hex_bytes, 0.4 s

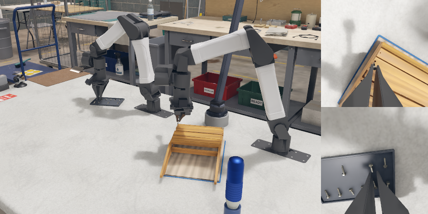R -314 595 1563, -3 100 2, -99 -3 12, 9. L 57 525 1153, -4 100 1, 100 4 9, 6. Camera 618, -1 38 92, 100 2 0

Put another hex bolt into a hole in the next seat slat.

80D7EA86685982C834E0F8108128057FC800851F90
